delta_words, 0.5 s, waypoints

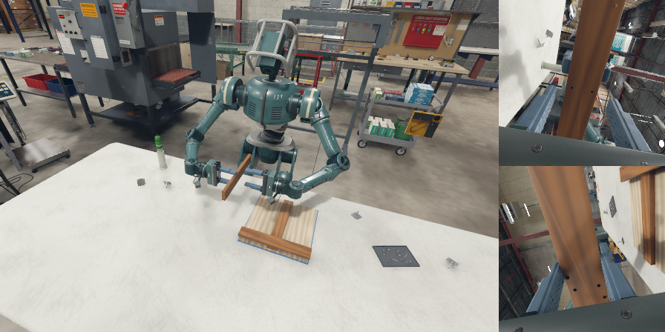R -41 634 832, 94 0 -35, 0 100 0, 46. L 20 635 838, -94 0 35, 0 -100 0, 64. Base. Camera 1595, 2 56 82, 100 -4 0

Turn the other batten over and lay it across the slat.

R right 0 tipaway 0 close 10 L left 37 away 14 ccw 1 B500500500
